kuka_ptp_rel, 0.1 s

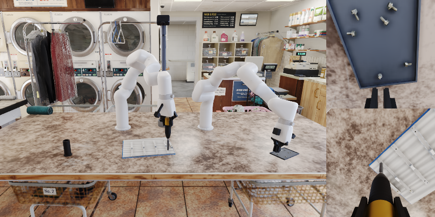R joints 82 31 -58 94 34 74 51, 497 20 204, -9 8 -99, -58 -82 -1, 36. L joints -19 38 -24 97 32 56 52, 530 663 51, 8 -19 -98, 94 35 1, 7. Camera 1715 -6 627, -96 0 -27, 0 100 0

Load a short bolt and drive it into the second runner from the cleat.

R: PTP_REL {A1 -0.05, A2 0.09, A3 0.10, A4 0.11, A5 0.09, A6 -0.18, A7 -0.06}
R: GRIP(1.1)
L: GRIP(9.0)
